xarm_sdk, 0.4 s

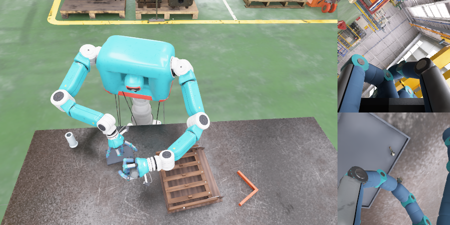R 487 32 54, 18 33 -93, 94 23 26, 0, tips 0 -4 111, 75 0 122, 0 6 111, -85 0 118. L 668 96 221, 46 -89 -1, 88 45 -13, 0, tips 0 -1 113, 6 0 77, 0 -10 76, -8 0 76. Base. Camera 1047 340 1105, -65 -8 -76, -18 98 4
right.set_servo_cartesian([487.2, 32.0, 54.2, 164.4, -15.4, 107.9])
right.set_gripper_position(0)
right.move_thumb(0.0, -4.4, 111.0)
right.move_index(75.3, 0.0, 121.5)
right.move_middle(0.0, 5.9, 111.1)
right.move_ring(-84.9, 0.0, 117.6)
left.set_servo_cartesian([668.1, 95.7, 220.6, -92.8, 82.5, -155.6])
left.set_gripper_position(0)
left.move_thumb(0.0, -0.5, 113.1)
left.move_index(5.7, 0.0, 76.6)
left.move_middle(0.0, -10.5, 76.1)
left.move_ring(-7.9, 0.0, 76.2)
base.move(0.0, 0.0, 0.0)

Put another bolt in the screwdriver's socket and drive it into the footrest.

right.set_servo_cartesian([488.5, 37.9, 74.8, 170.2, -33.8, 78.7])
right.move_thumb(0.0, 5.6, 102.0)
right.move_index(75.3, 0.0, 121.4)
right.move_middle(0.0, -10.0, 97.2)
right.move_ring(-85.2, 0.0, 117.7)
left.set_servo_cartesian([678.9, 84.9, 210.0, -90.3, 78.9, -149.6])
left.move_thumb(2.0, -0.7, 112.9)
left.move_index(20.7, -2.0, 17.6)
left.move_middle(4.0, -22.5, 17.4)
left.move_ring(-21.8, -4.0, 17.3)
base.move(-0.1, 0.0, 0.0)
